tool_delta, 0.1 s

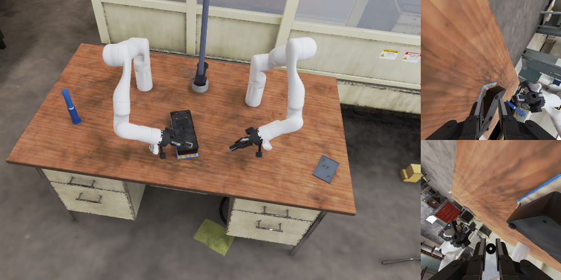R -46 1255 954, 89 45 12, -38 56 73, 15. L 187 1261 948, -82 57 -10, -47 -76 -46, 24. Camera 2151, 4 79 62, 100 -5 0

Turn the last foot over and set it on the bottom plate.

R497501494496503470494 L526475464511505482496
